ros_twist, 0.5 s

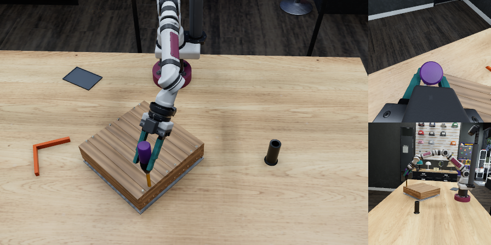R 631 -30 231, 54 -31 -78, -50 -87 1, 36. Camera 1241 123 1080, -67 -4 -74, -5 100 -1

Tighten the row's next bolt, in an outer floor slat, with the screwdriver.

twist: {linear: {x: 0.000, y: 0.000, z: -0.002}, angular: {x: 0.00, y: 0.00, z: 0.00}}
gripper: {position: 0.001}
